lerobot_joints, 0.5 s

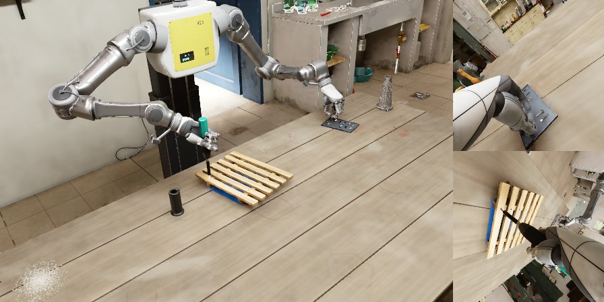R joints 17 71 -41 130 46 -25 -85, 591 -253 193, 94 17 -30, -30 84 -46, 0, tips 25 81 121, 25 86 105, 6 51 82, -12 47 78. L joints -6 38 1 114 31 -68 13, 508 473 38, 0 1 -100, -100 0 0, 0, tips 18 -40 122, 19 -62 124, 7 -46 80, -11 -44 72. Torso joints 751. Base. Camera 1603 -912 876, -71 50 -50, 61 79 -7
{"right_j1.pos": 17.1, "right_j2.pos": 71.0, "right_j3.pos": -41.3, "right_j4.pos": 129.6, "right_j5.pos": 46.3, "right_j6.pos": -25.4, "right_j7.pos": -85.4, "right_grip.pos": 0, "right_thumb_x.pos": 24.7, "right_thumb_y.pos": 80.7, "right_thumb_z.pos": 121.1, "right_index_x.pos": 25.1, "right_index_y.pos": 86.1, "right_index_z.pos": 105.3, "right_middle_x.pos": 5.9, "right_middle_y.pos": 50.9, "right_middle_z.pos": 82.5, "right_ring_x.pos": -12.4, "right_ring_y.pos": 47.3, "right_ring_z.pos": 78.2, "left_j1.pos": -5.8, "left_j2.pos": 37.9, "left_j3.pos": 1.1, "left_j4.pos": 114.2, "left_j5.pos": 30.8, "left_j6.pos": -68.0, "left_j7.pos": 13.3, "left_grip.pos": 0, "left_thumb_x.pos": 17.9, "left_thumb_y.pos": -39.6, "left_thumb_z.pos": 121.9, "left_index_x.pos": 19.3, "left_index_y.pos": -61.7, "left_index_z.pos": 123.5, "left_middle_x.pos": 7.2, "left_middle_y.pos": -46.4, "left_middle_z.pos": 79.8, "left_ring_x.pos": -10.7, "left_ring_y.pos": -43.7, "left_ring_z.pos": 71.5, "t1.pos": 751.4, "forward.pos": 0.0, "left.pos": 0.0, "turn_left.pos": 0.0}

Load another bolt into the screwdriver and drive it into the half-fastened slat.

{"right_j1.pos": 17.3, "right_j2.pos": 71.1, "right_j3.pos": -41.5, "right_j4.pos": 129.4, "right_j5.pos": 46.7, "right_j6.pos": -25.2, "right_j7.pos": -85.5, "right_grip.pos": 0, "right_thumb_x.pos": 28.2, "right_thumb_y.pos": 95.9, "right_thumb_z.pos": 109.0, "right_index_x.pos": 25.1, "right_index_y.pos": 78.9, "right_index_z.pos": 104.2, "right_middle_x.pos": 5.8, "right_middle_y.pos": 51.2, "right_middle_z.pos": 78.6, "right_ring_x.pos": -12.4, "right_ring_y.pos": 47.3, "right_ring_z.pos": 74.1, "left_j1.pos": -5.8, "left_j2.pos": 37.9, "left_j3.pos": 1.0, "left_j4.pos": 114.2, "left_j5.pos": 30.8, "left_j6.pos": -68.0, "left_j7.pos": 13.4, "left_grip.pos": 1, "left_thumb_x.pos": 17.9, "left_thumb_y.pos": -39.4, "left_thumb_z.pos": 122.0, "left_index_x.pos": 19.2, "left_index_y.pos": -61.7, "left_index_z.pos": 123.6, "left_middle_x.pos": 7.1, "left_middle_y.pos": -45.9, "left_middle_z.pos": 79.9, "left_ring_x.pos": -10.7, "left_ring_y.pos": -43.8, "left_ring_z.pos": 71.7, "t1.pos": 751.3, "forward.pos": 0.0, "left.pos": -0.1, "turn_left.pos": 0.0}
